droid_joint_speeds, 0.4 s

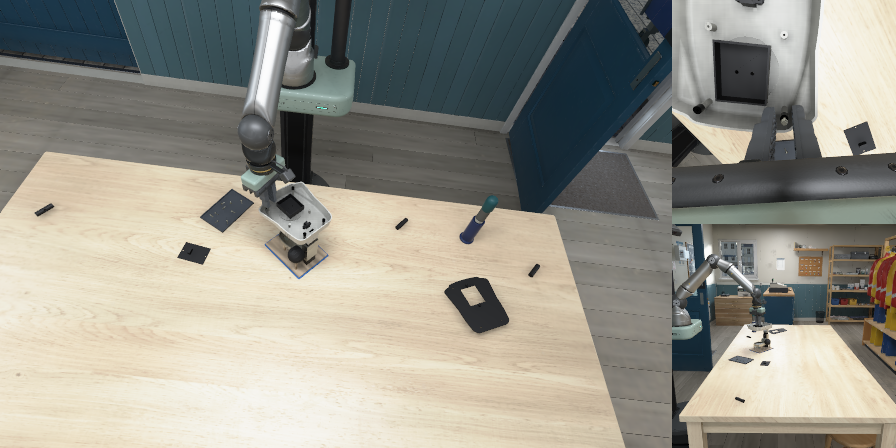R joints -8 38 -12 95 18 46 107, 602 15 982, 5 9 -99, 86 -51 0, 15. Torso joints 588. Base. Camera 1219 159 1788, -57 4 -82, -7 99 9

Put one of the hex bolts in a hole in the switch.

[-0.13, 0.06, -0.10, -0.11, -0.15, 0.13, 0.17, 0.86, 0.000, 0.000, 0.000, 0.000]
